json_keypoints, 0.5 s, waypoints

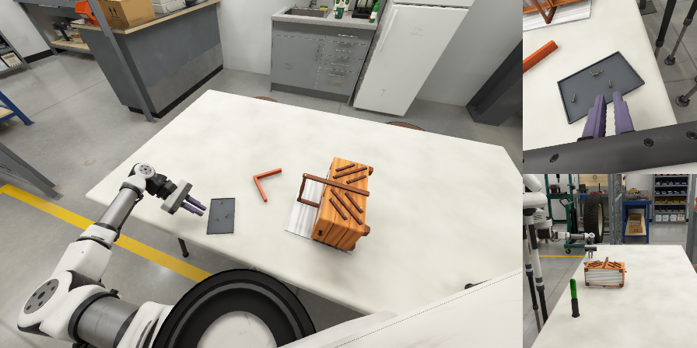R 656 86 45, -41 -67 -62, -85 52 0, 12. Base. Head -16 49. Camera 245 -21 667, 63 -18 -76, -27 -96 0
{"arm": {"points": [705.1, 166.8, 118.7, 669.5, 77.8, 44.8, 642.2, 94.4, 44.8]}, "base": [0.0, 0.0, 0.000], "head": [-0.277, 0.857]}

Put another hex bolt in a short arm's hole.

{"arm": {"points": [677.2, 131.4, 93.2, 645.3, 41.1, 19.1, 617.2, 56.6, 19.2]}, "base": [-0.1, -0.1, 0.000], "head": [-0.276, 0.857]}
